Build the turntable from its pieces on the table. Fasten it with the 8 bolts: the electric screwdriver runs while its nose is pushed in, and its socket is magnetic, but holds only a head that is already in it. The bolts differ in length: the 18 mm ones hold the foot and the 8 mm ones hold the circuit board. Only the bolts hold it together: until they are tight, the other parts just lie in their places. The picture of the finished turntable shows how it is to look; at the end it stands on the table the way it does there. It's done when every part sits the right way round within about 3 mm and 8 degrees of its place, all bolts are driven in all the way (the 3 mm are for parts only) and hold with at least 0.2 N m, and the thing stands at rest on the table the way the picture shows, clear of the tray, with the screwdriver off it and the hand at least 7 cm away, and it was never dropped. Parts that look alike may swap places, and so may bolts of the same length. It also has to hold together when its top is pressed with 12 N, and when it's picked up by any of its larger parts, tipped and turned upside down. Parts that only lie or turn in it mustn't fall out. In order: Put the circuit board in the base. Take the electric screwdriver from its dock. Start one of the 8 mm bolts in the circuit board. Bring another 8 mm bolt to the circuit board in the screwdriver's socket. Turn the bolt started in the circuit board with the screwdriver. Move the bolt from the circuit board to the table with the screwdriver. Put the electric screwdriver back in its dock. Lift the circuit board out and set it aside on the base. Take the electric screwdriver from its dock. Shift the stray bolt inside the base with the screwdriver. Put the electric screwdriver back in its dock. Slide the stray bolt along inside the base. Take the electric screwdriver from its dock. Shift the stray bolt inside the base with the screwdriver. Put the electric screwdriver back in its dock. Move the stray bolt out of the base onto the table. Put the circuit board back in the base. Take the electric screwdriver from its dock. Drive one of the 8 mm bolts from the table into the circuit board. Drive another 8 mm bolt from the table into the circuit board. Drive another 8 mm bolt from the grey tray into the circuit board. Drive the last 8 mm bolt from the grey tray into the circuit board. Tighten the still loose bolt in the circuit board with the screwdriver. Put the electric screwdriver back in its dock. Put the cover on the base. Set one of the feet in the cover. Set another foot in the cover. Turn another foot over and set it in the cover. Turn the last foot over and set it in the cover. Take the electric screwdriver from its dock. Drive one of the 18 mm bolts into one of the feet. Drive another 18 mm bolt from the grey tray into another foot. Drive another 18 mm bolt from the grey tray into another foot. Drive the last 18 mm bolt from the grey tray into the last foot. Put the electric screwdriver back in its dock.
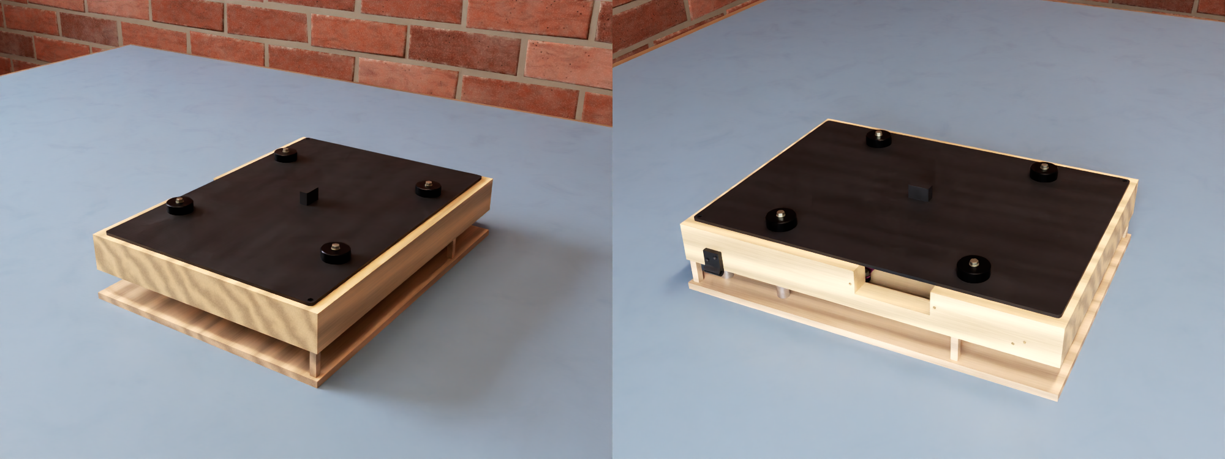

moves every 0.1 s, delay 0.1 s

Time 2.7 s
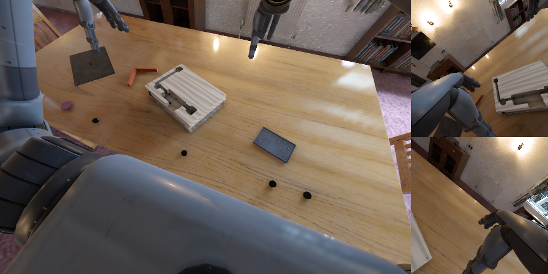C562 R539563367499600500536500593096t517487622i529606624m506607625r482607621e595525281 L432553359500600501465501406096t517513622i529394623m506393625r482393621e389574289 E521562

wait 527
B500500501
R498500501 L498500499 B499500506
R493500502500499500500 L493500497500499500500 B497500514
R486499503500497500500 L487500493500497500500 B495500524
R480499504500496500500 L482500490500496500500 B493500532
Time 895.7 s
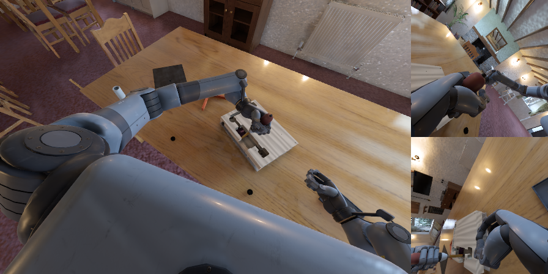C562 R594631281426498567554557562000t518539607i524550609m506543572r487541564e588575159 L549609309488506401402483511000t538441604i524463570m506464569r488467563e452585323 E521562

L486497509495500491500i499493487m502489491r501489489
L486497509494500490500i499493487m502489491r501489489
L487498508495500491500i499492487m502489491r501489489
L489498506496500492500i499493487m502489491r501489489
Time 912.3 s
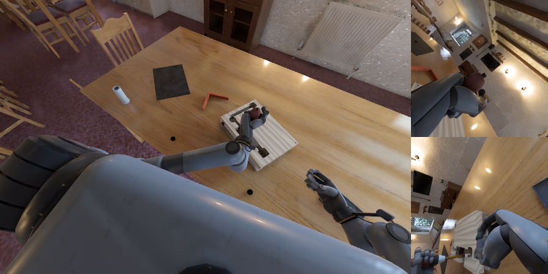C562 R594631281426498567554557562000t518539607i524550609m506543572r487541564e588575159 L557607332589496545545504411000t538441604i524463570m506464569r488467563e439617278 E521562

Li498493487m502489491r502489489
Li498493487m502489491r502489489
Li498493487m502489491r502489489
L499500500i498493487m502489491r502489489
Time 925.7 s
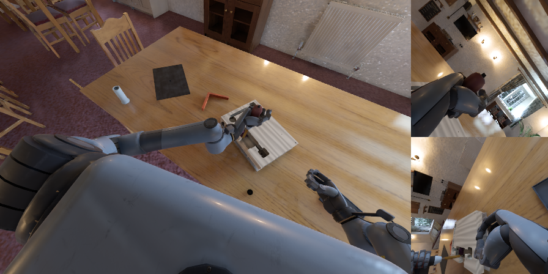C562 R594631281426498567554557562000t518539607i524550609m506543572r487541564e588575159 L558603323598495482482504402000t538441604i524463570m506464569r488467563e419601297 E521562

L496499495501519501500i498493487m502489491r502489489
L496499495501518501500i498493487m502489492r502489490
L496500495500518501500i498493487m502489492r502489490
L496500495500519501500i498493487m502489492r502489490
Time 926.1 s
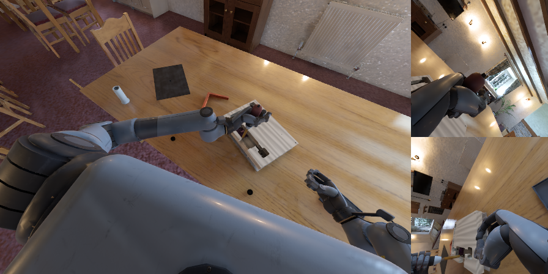C562 R594631281426498567554557562000t518539607i524550609m506543572r487541564e588575159 L556603320589496456456504410000t538441604i524463570m506464569r488467563e417595303 E521562

L495500496501519501500i498493487m502489491r502489489e503498504
L494500497501518500500i498493487m502489491r502489489e506502502
L494500497501518501500i498493487m502489491r502489489
L495499497501519501500i498493487m502489491r502489489
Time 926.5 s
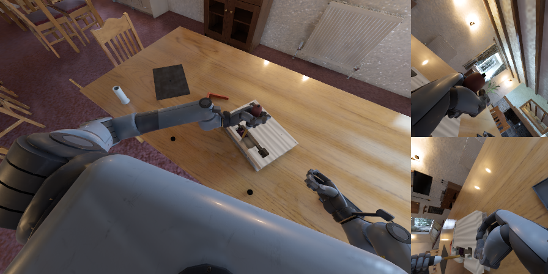C562 R594631281426498567554557562000t518539607i524550609m506543572r487541564e588575159 L553603317573496432432504426000t538441604i524463570m506464569r488467563e419595305 E521562

L495499496500519500500i498493487m502489492r502489489
L495499496500518500500i498493487m502489492r502489489
L494499497501518500500i498493487m502489492r502489489
L494500498501518501500i498493487m502489491r502489489
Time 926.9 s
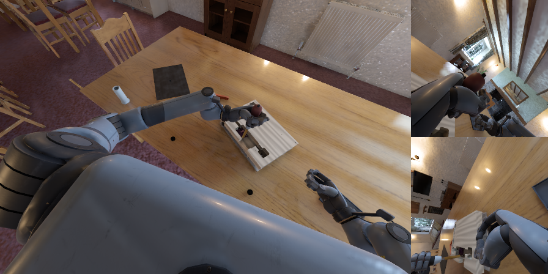C562 R594631281426498567554557562000t518539607i524550609m506543572r487541564e588575159 L550603315552495415415504448000t538441604i524463570m506464569r488467563e425595308 E521562

L494500498501518501500i498493487m502489491r502489489
L495500498501518501500i498493487m502489491r502489489e521492516
L499500497502518504500i498493487m502489492r502489489
L503500495502517507500i498493487m502489492r502489489
